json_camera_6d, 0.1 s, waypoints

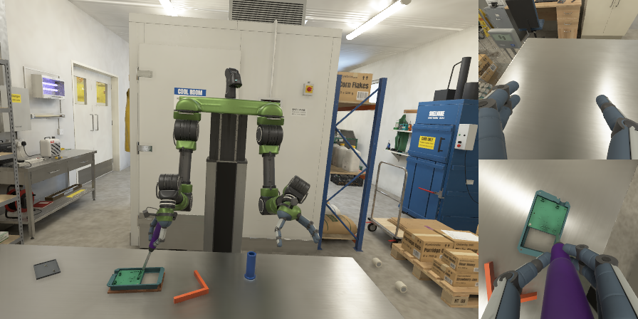R -336 320 1026, -41 89 21, -49 -41 77, 17, tips 0 -17 144, 12 15 146, -12 19 146. L 207 284 910, 15 73 -66, -99 10 -11, 118, tips 0 68 145, 12 -67 146, -12 -67 147. Base. Camera 1433, 6 -98 -17
{"right": {"position": [-0.336, 0.320, 1.026], "rotation": [-0.770, -0.212, -0.602, -0.489, -0.410, 0.770], "gripper": 0.017, "thumb": [0.000, -0.017, 0.144], "index": [0.012, 0.015, 0.146], "middle": [-0.012, 0.019, 0.146]}, "left": {"position": [0.207, 0.284, 0.910], "rotation": [0.019, -0.671, -0.741, -0.989, 0.099, -0.114], "gripper": 0.118, "thumb": [0.000, 0.068, 0.145], "index": [0.012, -0.067, 0.146], "middle": [-0.012, -0.067, 0.147]}, "base": [0.000, 0.000, 0.000]}

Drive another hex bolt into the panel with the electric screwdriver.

{"right": {"position": [-0.342, 0.320, 1.026], "rotation": [-0.790, -0.180, -0.587, -0.496, -0.375, 0.783], "gripper": 0.003, "thumb": [0.000, 0.009, 0.131], "index": [0.012, -0.005, 0.137], "middle": [-0.012, -0.005, 0.135]}, "left": {"position": [0.206, 0.284, 0.910], "rotation": [0.019, -0.672, -0.741, -0.990, 0.092, -0.109], "gripper": 0.118, "thumb": [0.000, 0.068, 0.145], "index": [0.012, -0.065, 0.146], "middle": [-0.012, -0.065, 0.147]}, "base": [0.000, 0.000, 0.000]}
